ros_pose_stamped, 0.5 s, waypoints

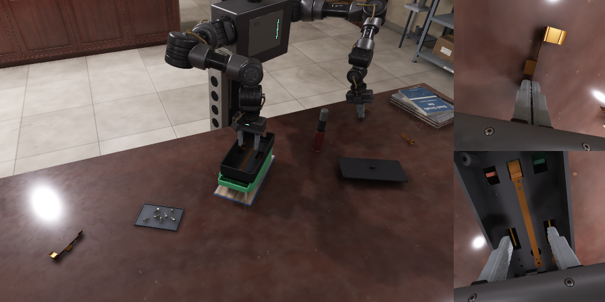R 484 -438 142, -1 2 -100, -90 -43 0, 50. L 571 233 18, 31 10 -94, 90 29 33, 0. Base. Camera 1165 -1140 922, -58 51 -64, 66 75 0
right_pose: {position: {x: 0.4845, y: -0.4378, z: 0.1421}, orientation: {x: -0.846, y: 0.534, z: 0.010, w: 0.007}}
right_gripper: {position: 0.0499}
left_pose: {position: {x: 0.5714, y: 0.2331, z: 0.0182}, orientation: {x: 0.580, y: 0.797, z: 0.135, w: 0.098}}
left_gripper: {position: 0.0003}
base: {forward: 0.0000, left: 0.0000, turn_left: 0.000}

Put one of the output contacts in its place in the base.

right_pose: {position: {x: 0.4846, y: -0.4377, z: 0.1420}, orientation: {x: -0.849, y: 0.528, z: 0.015, w: 0.007}}
left_pose: {position: {x: 0.5722, y: 0.2336, z: 0.0328}, orientation: {x: 0.580, y: 0.797, z: 0.135, w: 0.098}}
base: {forward: 0.0003, left: 0.0000, turn_left: 0.000}
